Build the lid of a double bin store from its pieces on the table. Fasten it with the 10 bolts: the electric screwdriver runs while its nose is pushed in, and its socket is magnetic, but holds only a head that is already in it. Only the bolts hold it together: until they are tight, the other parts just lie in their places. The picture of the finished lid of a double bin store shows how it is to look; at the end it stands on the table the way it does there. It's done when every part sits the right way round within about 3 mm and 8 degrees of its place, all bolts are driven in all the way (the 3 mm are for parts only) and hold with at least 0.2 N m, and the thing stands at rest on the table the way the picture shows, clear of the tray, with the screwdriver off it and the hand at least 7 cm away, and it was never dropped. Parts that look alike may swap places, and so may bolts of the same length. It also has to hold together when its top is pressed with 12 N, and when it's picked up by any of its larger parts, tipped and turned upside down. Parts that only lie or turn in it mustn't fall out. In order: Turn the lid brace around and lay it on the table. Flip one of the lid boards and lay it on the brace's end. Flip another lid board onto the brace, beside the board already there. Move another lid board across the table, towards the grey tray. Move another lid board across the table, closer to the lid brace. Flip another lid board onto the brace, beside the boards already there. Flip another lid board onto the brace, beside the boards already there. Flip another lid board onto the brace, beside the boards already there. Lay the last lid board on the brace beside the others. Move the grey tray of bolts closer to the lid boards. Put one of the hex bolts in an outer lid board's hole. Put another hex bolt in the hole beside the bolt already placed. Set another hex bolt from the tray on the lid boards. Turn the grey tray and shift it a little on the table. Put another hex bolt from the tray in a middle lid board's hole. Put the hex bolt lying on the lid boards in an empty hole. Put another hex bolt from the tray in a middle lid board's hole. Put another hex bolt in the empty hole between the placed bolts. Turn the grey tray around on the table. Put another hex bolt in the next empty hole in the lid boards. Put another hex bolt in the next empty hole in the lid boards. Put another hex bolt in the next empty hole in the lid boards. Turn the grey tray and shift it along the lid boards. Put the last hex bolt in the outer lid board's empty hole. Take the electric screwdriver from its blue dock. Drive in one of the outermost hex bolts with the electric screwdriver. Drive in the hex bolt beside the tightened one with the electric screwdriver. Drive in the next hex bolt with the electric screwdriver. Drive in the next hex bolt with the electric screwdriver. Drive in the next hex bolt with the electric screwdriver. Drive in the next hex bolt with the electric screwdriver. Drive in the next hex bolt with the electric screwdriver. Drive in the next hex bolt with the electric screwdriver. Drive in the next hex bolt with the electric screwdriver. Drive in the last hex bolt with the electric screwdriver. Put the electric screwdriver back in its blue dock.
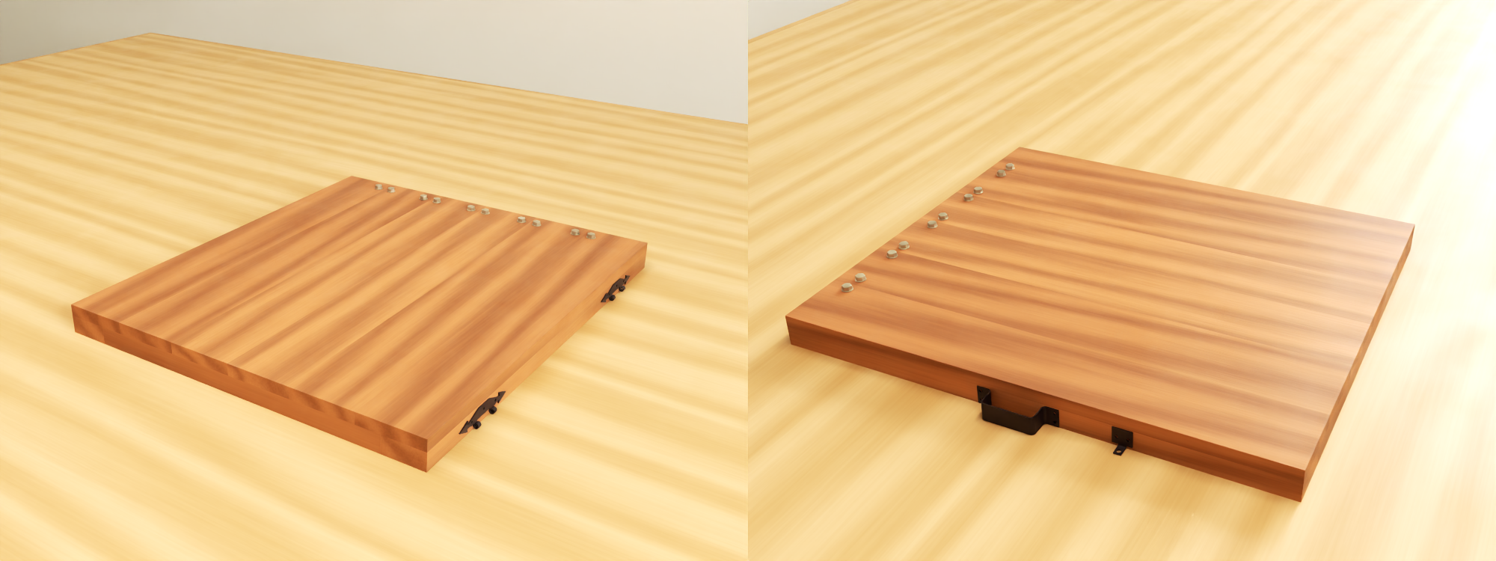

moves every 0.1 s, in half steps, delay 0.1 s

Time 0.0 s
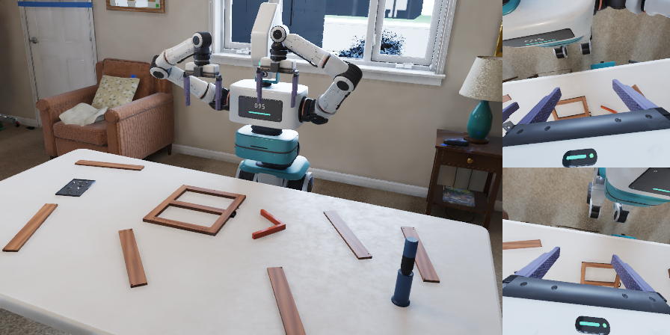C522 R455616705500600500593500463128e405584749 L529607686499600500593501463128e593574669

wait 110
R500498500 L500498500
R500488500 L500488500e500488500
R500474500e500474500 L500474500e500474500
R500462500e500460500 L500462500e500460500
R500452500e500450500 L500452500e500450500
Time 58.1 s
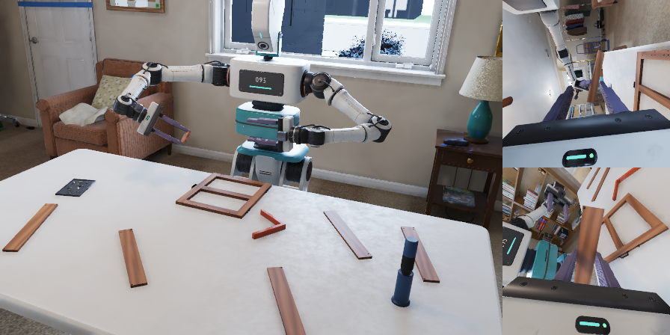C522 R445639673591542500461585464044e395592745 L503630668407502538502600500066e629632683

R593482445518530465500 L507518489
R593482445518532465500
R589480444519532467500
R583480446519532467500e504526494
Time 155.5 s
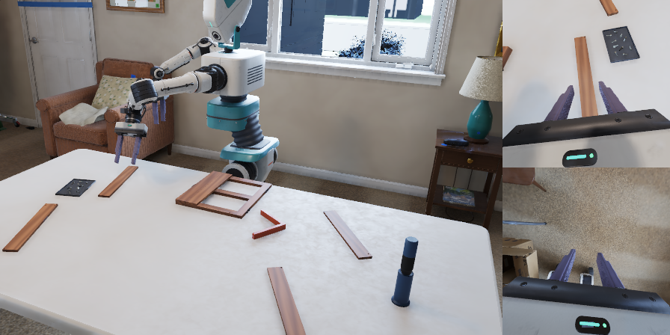C522 R380676846501600500541500591053e441577877 L373677694492579439401500512062e403594670

hold
L500500500
B504500501
R497500497 L502500499 B515500504
R495502494500498500500 L503500495500498500500 B530500508
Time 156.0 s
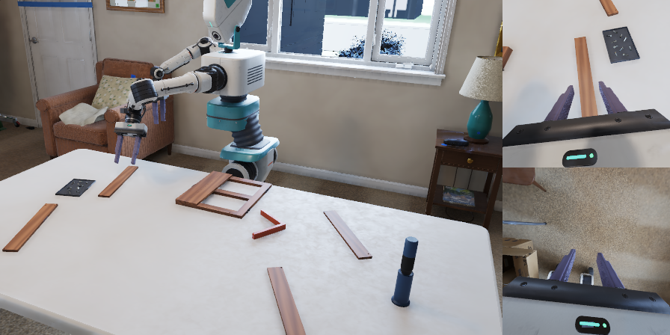C522 R380676846500600500541500591053e440577877 L373677693492578438401500512062e403594671

R491504492 L505502491 B544500511
R491502492499498498500 L505502491500498500500 B553501513
R494502492499498498500 L505502491 B554501513
R498502494500498500500 L504502495499498498500 B550501512
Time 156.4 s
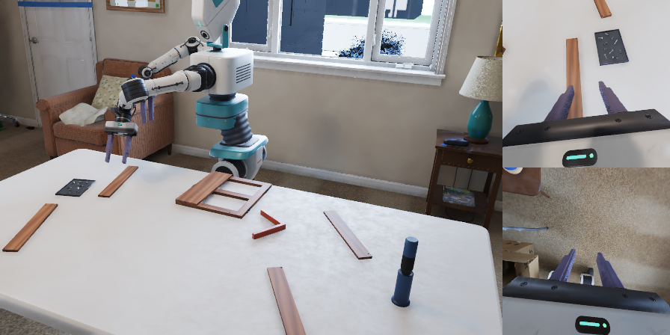C522 R357676848501600500536500593053e413578882 L358677695495579438400500507062e388594674

R502498499 L502500499 B541500511
R502498503 L498498504500500500500 B527500507
R506498508500502500500 L496498508501502502500 B511500503
R510496510 L494498509501504502500
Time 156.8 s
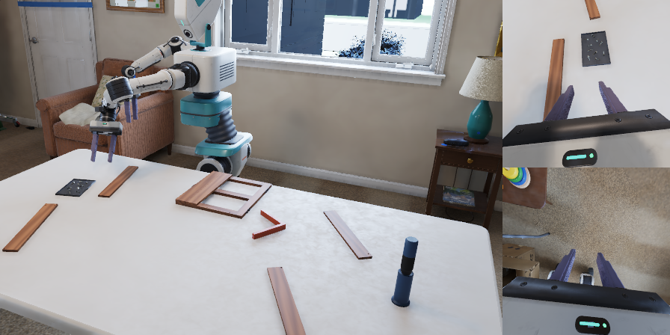C522 R341676850501600500533500594053e400578886 L346677698498578438400501504062e378594677

R509496509501502502500 L494498509e489492508
R505500507 L495500506
R501502504500502500500 L495500503
hold
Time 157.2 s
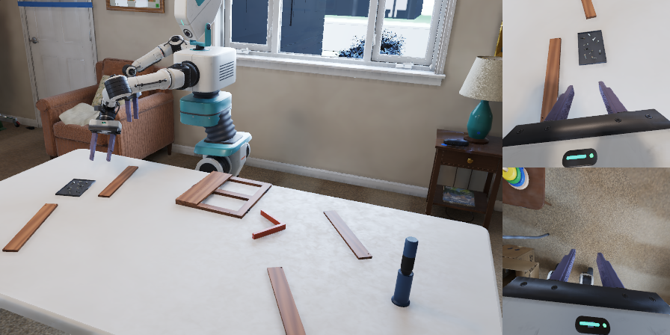C522 R342676852500600500534500594053e401577887 L345677700496579438400500506062e376593679

L500500500
hold
hold
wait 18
L497500492504500499508
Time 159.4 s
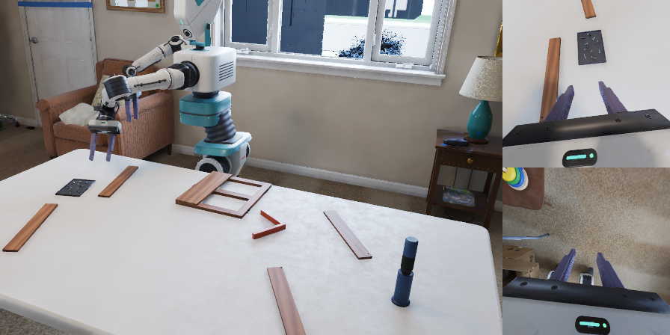C522 R342676852500600500535500594053e400577887 L344677700497579438400500506062e376593679

L492500479512500499500
L485500462522500499500
L477500443532500500500
L473502431538498498500
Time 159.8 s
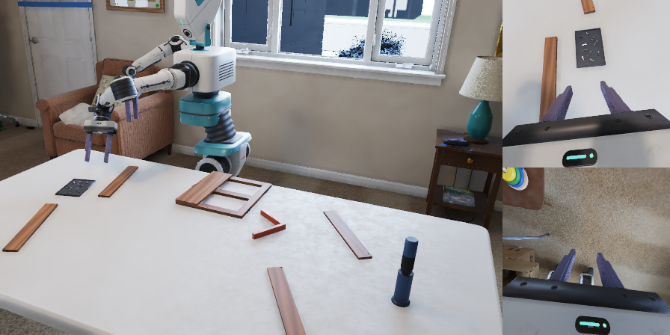C522 R342676852500600500535500594053e400577887 L342677693497586448400500506070e384593673

L471502425542498497500
L472502422545500498500
L470498419546500499500
L469494414534500500500
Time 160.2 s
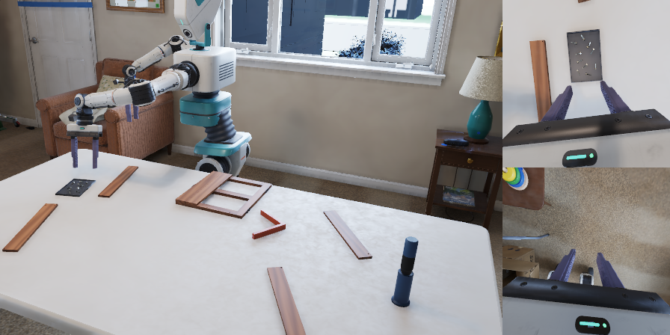C522 R342676852500600500535500594053e401577887 L336677676500598479400501504070e403594664

L473494406518500502500
L484498401498500501500
L494498401480498502500e498506501
L500498402467498501500
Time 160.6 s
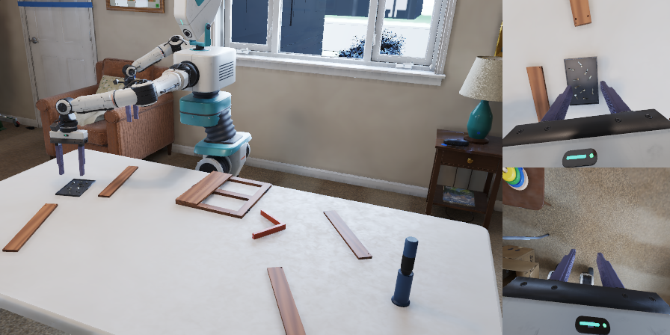C522 R342676852500600500535500594053e401577887 L331676653499599486400500503070e405595663

L503498400464498501500
L503498397461498500500
L503498393461498500500
L502498391461498500500
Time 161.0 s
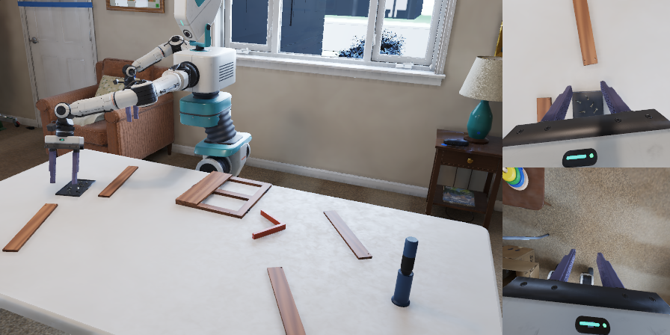C522 R342676852500600500535500594053e401577887 L332676630500592460400500501070e404595664

L501498394462498502500
L501498414468498500500
L501496443478498501500
L499496471488500501500
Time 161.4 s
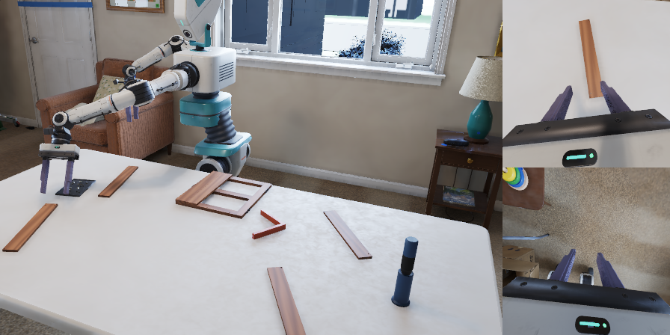C522 R342676852500600500535500594053e401577887 L332675611500580441400500499070e401594665

hold
L499500498497500500500
hold
hold
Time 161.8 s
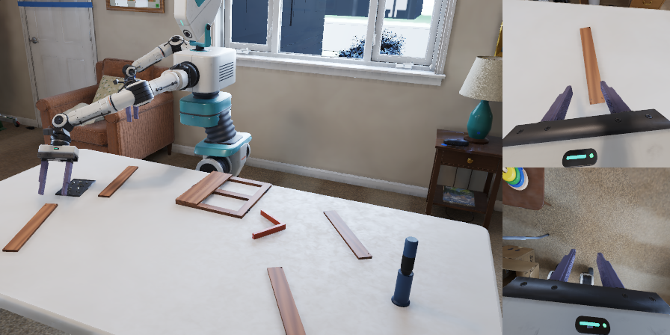C522 R342676852500600500535500594053e401577887 L332675609500579439400500500070e401594665

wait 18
L500502500
L495506493
L491512484
L485524469
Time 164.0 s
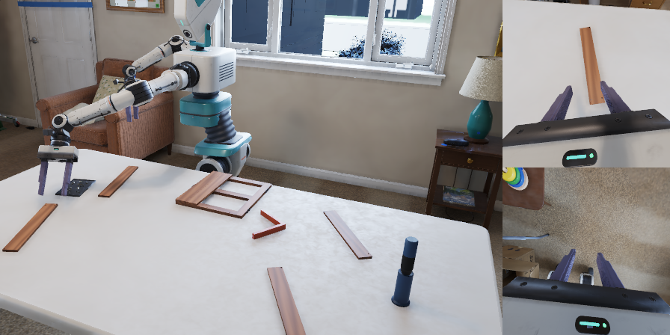C522 R342676852500600500535500594053e401577887 L331675609500579439400500499070e400595665

L482534457
L478536455
L481534459498500501500
L488530472
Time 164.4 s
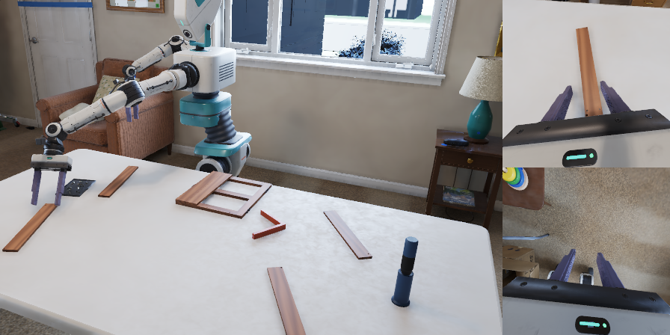C522 R342676852500600500535500594053e401577887 L327683599501579439400500499070e386598672

L494526485
L498518494
L499510498
hold
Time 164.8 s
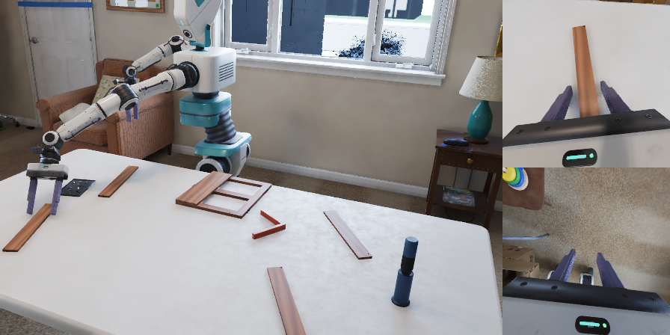C522 R342676852500600500535500594053e401577887 L326688596500579438400500499070e382602675

hold
L500500500500500500461
hold
hold
hold
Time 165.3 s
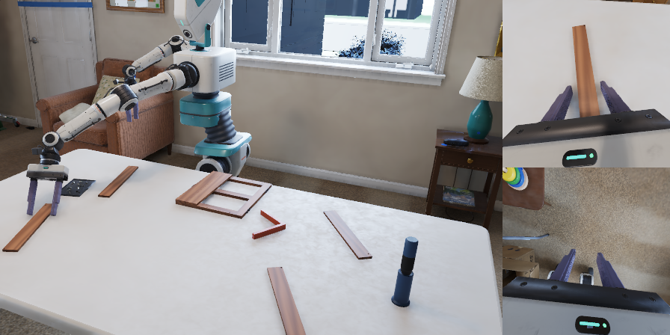C522 R342676852500600500535500594053e401577887 L326688596500578438400500499062e382602675

hold
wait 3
L500498500
L498494501
L498486501
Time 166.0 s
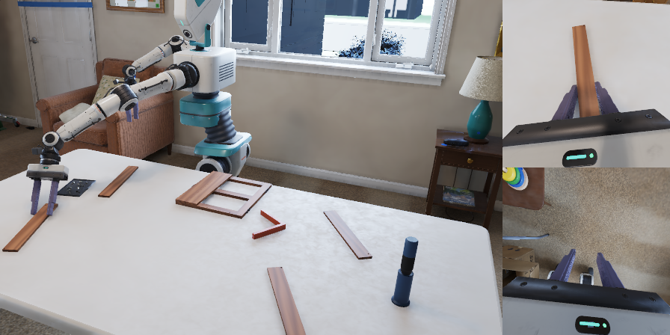C522 R342676852501600500535500594053e401577887 L326688596500579438400500499044e382602675

L500474500
L502466499
L500464500
L498468501
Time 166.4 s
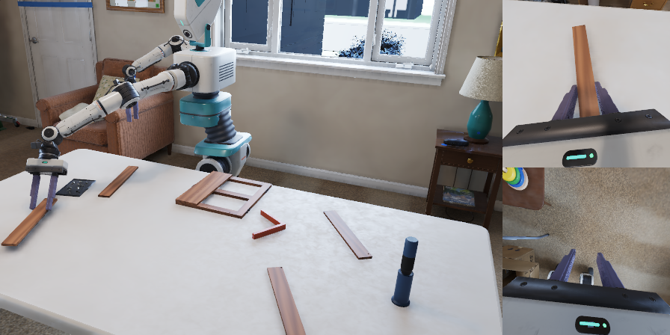C522 R342676852500600500535500594053e401577887 L326681596500579438400500499044e386598672

L498476501
L500484500
L499492498
hold
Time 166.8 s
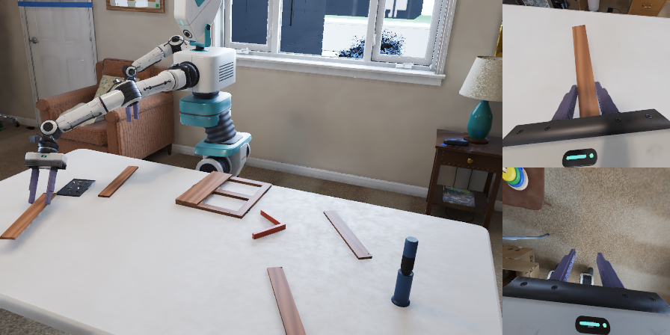C522 R342676852500600500535500594053e401577887 L326677596500579438400500499044e387597671

hold
hold
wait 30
L500498503
L494496512500508500500
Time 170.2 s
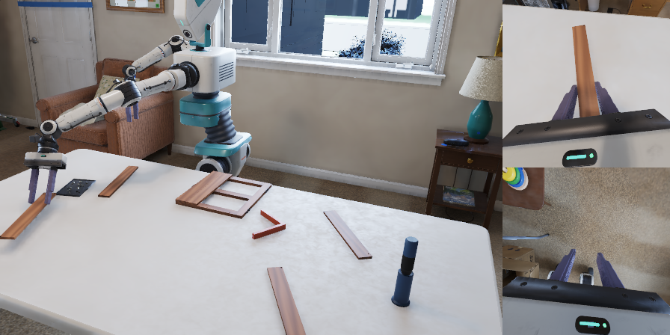C522 R342676852500600500535500594053e401577887 L326677596500579438400500499044e387597671

L488494525500520500500
L482490547500536500500
L472488568500550500500
L469484578500556500500
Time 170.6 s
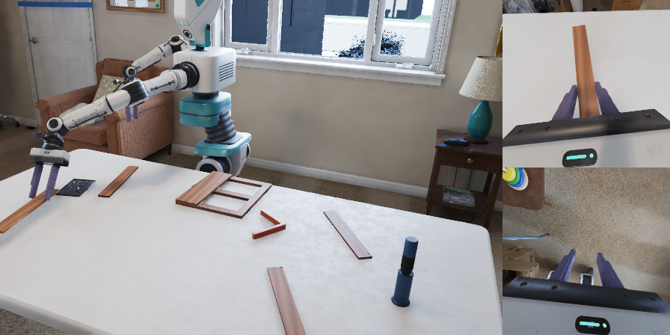C522 R342676852501600500535500594053e401577887 L322676605488578439402500520044e395595667

L470482580500556500500
L467482582500558500500e558502486
L463486587500560500500
L464486591503562500500
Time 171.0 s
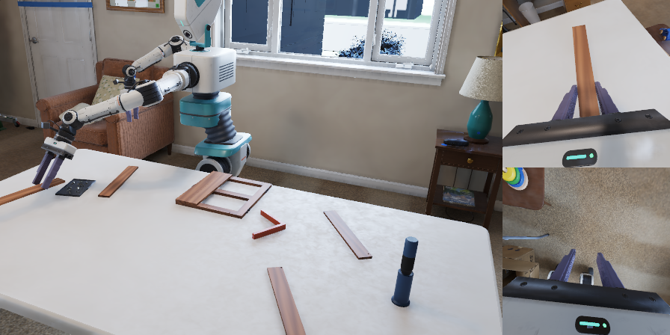C522 R342676852501600500535500594053e401578887 L315672623463578450420500560044e410594662

L468484593502562499500
L469484595500562500500e527502496
L469486598500562500500
L470486592501560502500
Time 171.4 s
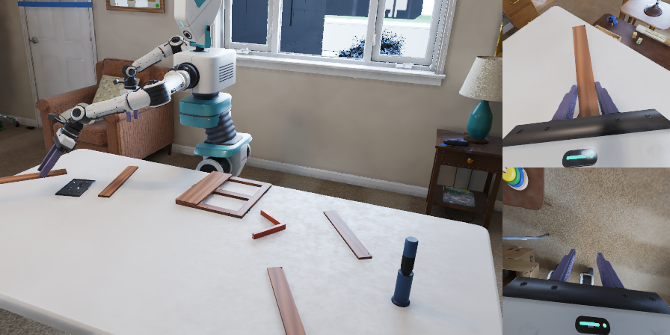C522 R342676852501600500535500594053e401578887 L308668644444578473457500590044e417594661

L473486587503556500500
L475484589500558500500
L475482593500562500500
L475480596500562500500
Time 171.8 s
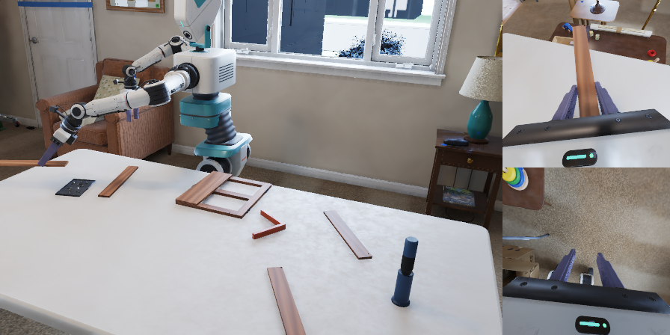C522 R342676852500600500535500594053e401578887 L302665664438578500501500600044e417593661

L474480599500562500500
L476482598500562500500
L478480594500562500500
L481480594500562500500
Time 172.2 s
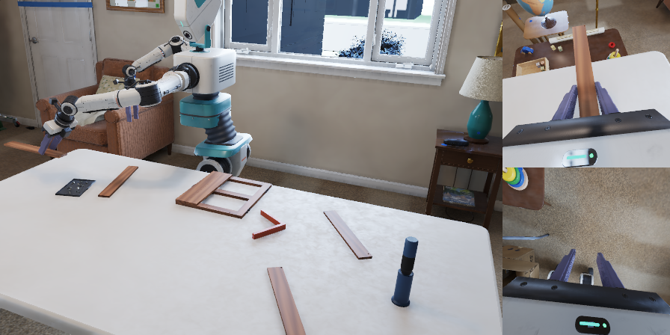C522 R342676852500600500535500594053e401578887 L296660688447579532552500586044e406595663

L482478596501562502500
L485480589500560503500e426488530
L489484581498556501500
L501490575500556500500e429486538
